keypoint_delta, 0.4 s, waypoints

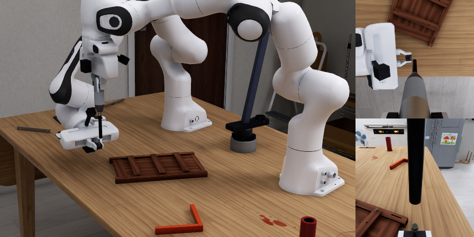R -254 667 1757, 55 21 -81, -83 0 -56, 2. L -243 450 1738, 2 100 1, 56 0 -83, 32. Camera 774, 0 31 95, 100 -2 0

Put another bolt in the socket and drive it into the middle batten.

R506501491498493497505493502 L500499500483500526518499473
